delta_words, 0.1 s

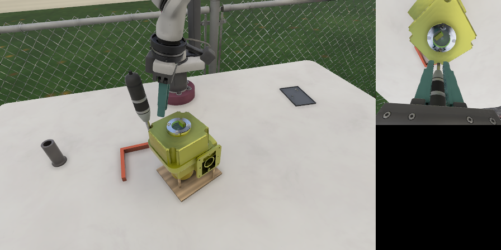R -74 305 418, -19 98 4, -13 2 -99, 18. Camera 561, -2 65 76, 100 4 0

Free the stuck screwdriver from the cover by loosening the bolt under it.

R left 3 down 13 away 1 tipnear 1 cw 1
